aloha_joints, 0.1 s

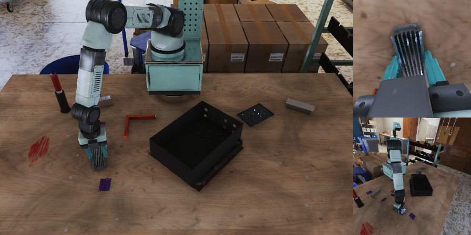R joints 33 61 2 92 -3 27 -42, 440 -301 27, 0 0 -100, 22 -98 0, 46. Camera 1176 1 897, -74 1 -67, 1 100 0
[0.576, 1.071, 0.032, 1.601, -0.058, 0.473, -0.729, 0.48]

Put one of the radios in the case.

[0.575, 1.059, 0.032, 1.608, -0.057, 0.478, -0.728, 0.38]
